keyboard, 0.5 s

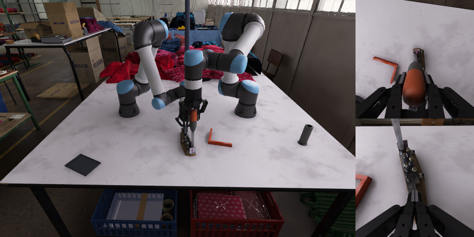R 36 635 919, -3 73 -69, -100 0 4, 0. L 67 462 780, 3 100 -1, -100 3 -9, 35. Camera 686, -1 52 85, 100 1 0

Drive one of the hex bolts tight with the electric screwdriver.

L> f1 x9
